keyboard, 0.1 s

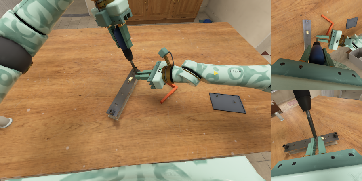R 15 386 327, -79 48 37, 42 0 91, 11. L -41 246 351, 31 94 -14, 78 -34 -52, 37. Base. Camera 513, 0 84 54, 100 0 0

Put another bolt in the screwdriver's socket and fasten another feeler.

R> d3 r1 s1 L> a1 r1 j1 x10
